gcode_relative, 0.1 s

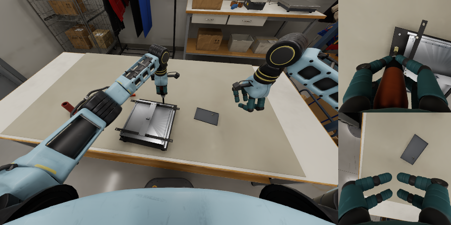R 421 -301 254, 0 0 -100, 99 17 0, 8, tips 19 -12 109, 19 12 109, -19 12 109, -19 -12 109. L 596 37 157, 5 -2 -100, -100 0 -5, 4, tips 22 9 128, 19 -11 129, -19 -2 129, -19 7 130. Base. Head 0 55. Camera 127 -1 622, 57 0 -82, 0 -100 0

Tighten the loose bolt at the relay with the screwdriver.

T2 G91 G1 X-0.5 Y-4.5 Z-0.3 A0.0 B0.0 C0.0 S0.2
